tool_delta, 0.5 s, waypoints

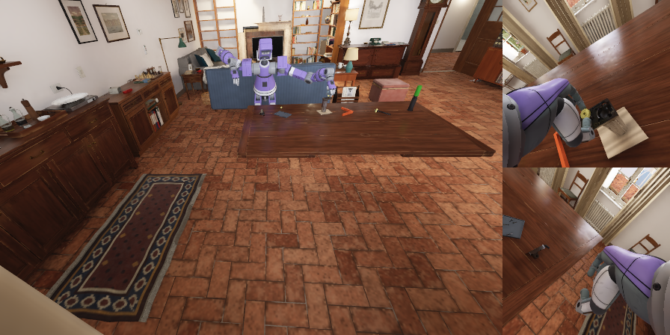R -163 552 2081, 0 100 0, 20 0 -98, 17, tips 17 25 106, 17 69 107, 6 44 74, -10 40 66. L 689 663 1961, -1 100 -1, -17 0 99, 7, tips 17 -31 106, 18 -63 107, 7 -44 69, -10 -41 61. Base. Camera 1571, -3 59 81, 100 5 0

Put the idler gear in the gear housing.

R500500500500500500499t500500501i500500500m500500500r500500500 L502500501502500500498t500498500i500501499m500500500r500500500
